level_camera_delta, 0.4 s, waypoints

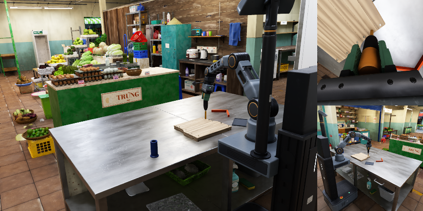R 317 468 1754, -20 98 -3, -14 0 99, 32. Base. Camera 1415, -1 28 96, 100 4 0

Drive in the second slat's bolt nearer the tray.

R500506500500500500468 B500500500
